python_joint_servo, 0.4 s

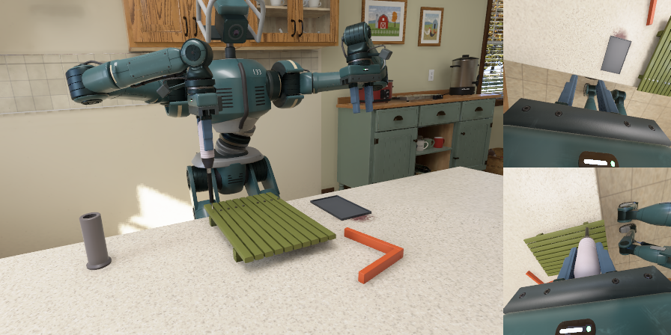R joints 96 51 -83 111 -82 99 -30, 422 -209 212, 0 1 -100, -100 0 0, 33. L joints 91 60 -66 115 -87 107 -125, 423 264 263, 17 0 -99, 0 -100 0, 36. Torso joints 327. Base. Camera 1165 -380 343, -90 35 -25, 37 93 -5
right.servo_j([1.683, 0.891, -1.454, 1.931, -1.429, 1.728, -0.517])
right.gripper.move(0.033)
left.servo_j([1.581, 1.040, -1.149, 2.006, -1.525, 1.862, -2.187])
left.gripper.move(0.036)
torso.move(0.327)
base.move(0.000, 0.000, 0.000)

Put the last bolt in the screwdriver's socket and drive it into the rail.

right.servo_j([1.672, 0.887, -1.459, 1.922, -1.442, 1.718, -0.524])
right.gripper.move(0.000)
